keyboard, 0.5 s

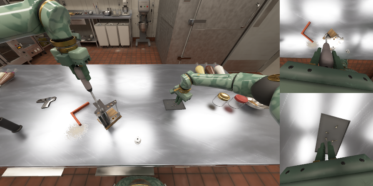R 273 530 417, 0 100 0, -49 0 87, 10. L -247 246 332, 0 100 0, 98 0 -19, 34. Base. Head 0 46. Camera 575, 0 72 69, 100 0 0

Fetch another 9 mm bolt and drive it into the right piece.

L> r4 w1 x10
